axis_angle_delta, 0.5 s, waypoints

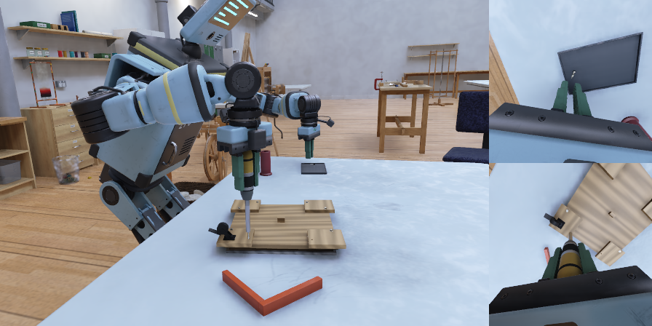R 472 -512 161, -2 1 -100, 51 86 0, 30. L 500 257 42, 0 1 -100, -29 -96 -1, 12. Base. Camera 694 -1209 385, -30 92 -24, 95 30 -4

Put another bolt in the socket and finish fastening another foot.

right position: 0.0 0.1 -0.1; rotation: 0.32 0.61 0.73 0.1; gripper: 0.0
left position: 0.0 0.0 0.0
base: 0.0 0.0 0.0
